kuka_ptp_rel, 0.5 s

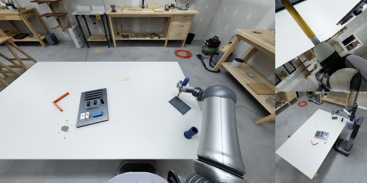R joints 103 22 -25 64 -67 83 -51, 641 -331 902, 100 5 -9, -6 99 -16, 0, tips 14 56 98, 17 60 104, 4 31 101, -10 44 100. Torso joints 739. Base. Head 0 50. Camera 129 -2 1408, 65 0 -76, 0 -100 0

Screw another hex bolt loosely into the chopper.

PTP_REL {A1 0.17, A2 -0.06, A3 -0.09, A4 0.14, A5 0.00, A6 0.02, A7 0.03}
